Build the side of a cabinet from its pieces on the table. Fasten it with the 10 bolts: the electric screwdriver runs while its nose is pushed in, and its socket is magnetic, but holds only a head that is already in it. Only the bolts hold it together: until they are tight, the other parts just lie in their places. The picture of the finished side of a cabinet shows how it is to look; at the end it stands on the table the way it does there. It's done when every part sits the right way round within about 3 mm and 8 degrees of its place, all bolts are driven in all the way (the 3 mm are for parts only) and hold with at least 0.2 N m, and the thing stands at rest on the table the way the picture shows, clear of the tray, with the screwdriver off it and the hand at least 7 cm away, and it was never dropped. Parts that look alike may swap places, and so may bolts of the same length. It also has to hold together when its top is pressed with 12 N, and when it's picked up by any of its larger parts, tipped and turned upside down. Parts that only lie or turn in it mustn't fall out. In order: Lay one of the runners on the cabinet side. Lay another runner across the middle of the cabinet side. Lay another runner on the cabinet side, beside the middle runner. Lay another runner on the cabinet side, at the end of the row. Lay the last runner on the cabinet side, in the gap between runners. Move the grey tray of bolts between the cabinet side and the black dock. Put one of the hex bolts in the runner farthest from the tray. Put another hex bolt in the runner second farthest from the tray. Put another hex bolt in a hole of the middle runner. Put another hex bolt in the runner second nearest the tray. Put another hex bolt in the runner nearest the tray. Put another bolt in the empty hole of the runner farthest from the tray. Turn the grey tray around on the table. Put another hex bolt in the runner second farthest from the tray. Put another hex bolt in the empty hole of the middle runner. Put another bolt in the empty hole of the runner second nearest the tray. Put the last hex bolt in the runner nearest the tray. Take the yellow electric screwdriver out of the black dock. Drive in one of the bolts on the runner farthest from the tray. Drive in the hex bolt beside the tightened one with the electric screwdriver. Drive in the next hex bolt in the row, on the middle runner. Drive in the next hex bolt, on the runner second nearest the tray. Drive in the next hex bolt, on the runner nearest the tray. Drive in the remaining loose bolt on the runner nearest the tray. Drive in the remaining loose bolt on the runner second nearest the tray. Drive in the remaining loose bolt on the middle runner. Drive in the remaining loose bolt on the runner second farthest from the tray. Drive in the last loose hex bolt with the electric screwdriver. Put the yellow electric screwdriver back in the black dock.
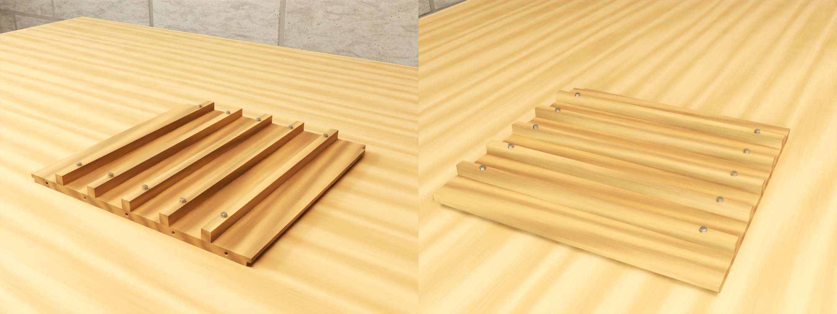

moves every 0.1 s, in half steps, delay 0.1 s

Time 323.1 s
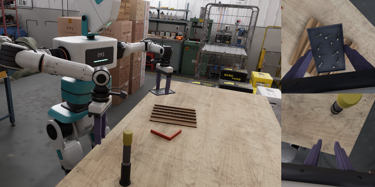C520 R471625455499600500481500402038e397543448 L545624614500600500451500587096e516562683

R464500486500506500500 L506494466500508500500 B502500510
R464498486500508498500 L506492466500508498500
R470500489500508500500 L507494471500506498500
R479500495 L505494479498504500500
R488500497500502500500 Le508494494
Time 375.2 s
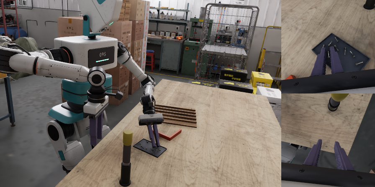C520 R466625452499600500477500403038e392546447 L533663508521564426404500472004e522617633

hold
hold
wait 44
L501494502
L503482507502500500500
L511468515506502499500
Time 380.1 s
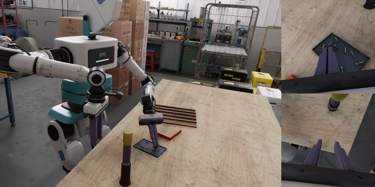C520 R466625452499600500477500403038e392546447 L533663509521564427404500472002e522617633

L523466532514504501500
L535470551522506503500
L543480571528508502500
L549486583533508501500
L554490586534510502500
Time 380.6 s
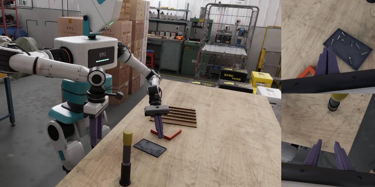C520 R466625452499600500477500403038e392546447 L541655520518575437403503476002e530605638

L556494587534510502500
L555496589534510502500
L557496591536508502500
L557496591536508502500
L557496589534510502500
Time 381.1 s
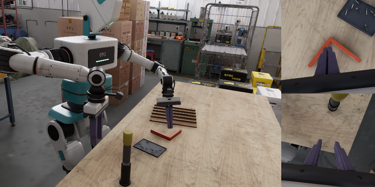C520 R466625452499600500477500403038e392546447 L556653545512592463401507487002e536592644

L557496589535510500500
L559496590537510500500e512470493
L559496592537508500500
L561496592537508500500
L559496592537510500500
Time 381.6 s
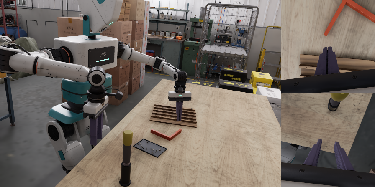C520 R466625452499600500477500403038e392546447 L572651570508599494400508499002e539584644

L557494589534510502500
L557494591535508500500
L559496592535508500500
L559496592537510500500
L554500584535510500500
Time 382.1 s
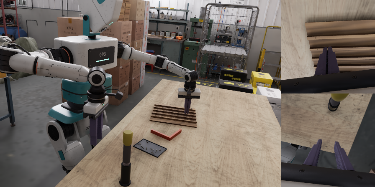C520 R466625452499600500477500403038e392546447 L587650595507596526401504509002e541580640

L550504577529508498500e506492481
L539512560523508499500
L529520542516506500500
L517524522511502498500
L506524508
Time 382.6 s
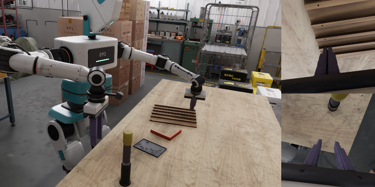C520 R466625452499600500477500403038e392546447 L599652614508587549401499517002e542580634

L500518500
hold
hold
L500500500
hold
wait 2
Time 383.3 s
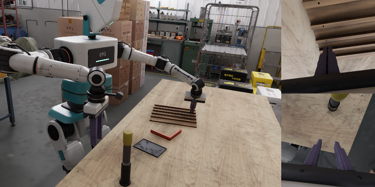C520 R466625452499600500477500403038e392546447 L600656615509586550401500517002e542581633

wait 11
L500500502
L502502509500502500500
L507506516
L507508516
L505510515
L502510509
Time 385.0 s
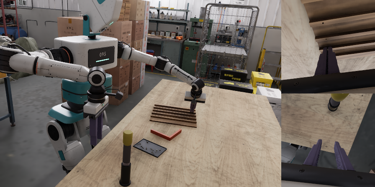C520 R466625452499600500477500403038e392546447 L601657617509586550402500518002e542582634

L501508502
L502506500500502500500
L500502500
hold
hold
